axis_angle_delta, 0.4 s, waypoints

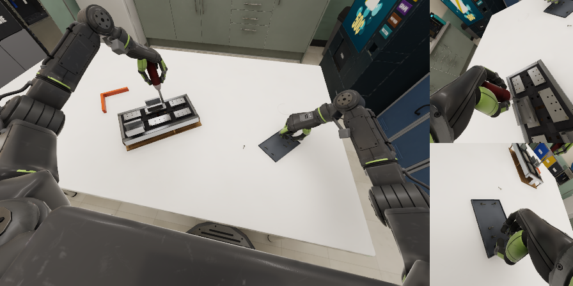R 533 -202 20, 1 0 -100, -3 100 0, 5, tips 17 32 106, 18 61 108, 6 43 74, -10 40 66, -21 39 59. L 579 344 183, -3 3 -100, -70 72 4, 26, tips 15 -24 124, 23 -64 125, 7 -66 125, -10 -43 56, -22 -42 51. Base. Head 12 56. Camera 94 16 558, 55 12 -83, 21 -98 0

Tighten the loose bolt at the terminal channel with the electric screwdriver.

right position: 0.0 -0.1 0.1; rotation: 0.35 0.05 -0.93 0.6; gripper: 0.5; thumb: 0.0 0.0 0.0; index: 0.0 0.0 0.0; middle: 0.0 0.0 0.0; ring: 0.0 0.0 0.0; little: 0.0 0.0 0.0
left position: 0.0 0.0 -0.8; rotation: 0.26 -0.02 -0.97 0.7; gripper: 1.0; thumb: 0.2 -2.8 -0.9; index: -0.2 1.3 -0.4; middle: -0.1 1.4 -0.5; ring: 0.0 0.0 0.0; little: 0.0 0.0 0.0
base: 0.0 -0.1 0.0
head: 0.5 -0.1
